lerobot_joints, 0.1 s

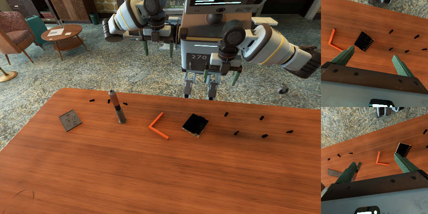R joints 141 54 -67 121 -56 115 -102, 356 -245 351, 0 0 -100, 0 100 0, 110. L joints 128 19 -70 104 -77 110 -91, 430 46 280, 0 0 -100, 0 100 0, 110. Torso joints 355. Base. Camera 1006 -63 717, -64 -19 -74, -23 97 -5
{"right_j1.pos": 141.3, "right_j2.pos": 53.9, "right_j3.pos": -67.3, "right_j4.pos": 121.4, "right_j5.pos": -56.3, "right_j6.pos": 115.2, "right_j7.pos": -102.3, "right_grip.pos": 100, "left_j1.pos": 128.0, "left_j2.pos": 18.8, "left_j3.pos": -69.9, "left_j4.pos": 104.0, "left_j5.pos": -77.2, "left_j6.pos": 109.8, "left_j7.pos": -91.4, "left_grip.pos": 100, "t1.pos": 355.0, "forward.pos": 0.0, "left.pos": 0.0, "turn_left.pos": 0.0}

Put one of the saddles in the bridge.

{"right_j1.pos": 141.3, "right_j2.pos": 53.9, "right_j3.pos": -67.3, "right_j4.pos": 121.3, "right_j5.pos": -56.4, "right_j6.pos": 115.2, "right_j7.pos": -102.3, "right_grip.pos": 100, "left_j1.pos": 128.0, "left_j2.pos": 18.9, "left_j3.pos": -69.9, "left_j4.pos": 103.9, "left_j5.pos": -77.2, "left_j6.pos": 109.8, "left_j7.pos": -91.4, "left_grip.pos": 100, "t1.pos": 355.0, "forward.pos": 3.5, "left.pos": -26.9, "turn_left.pos": 1.3}
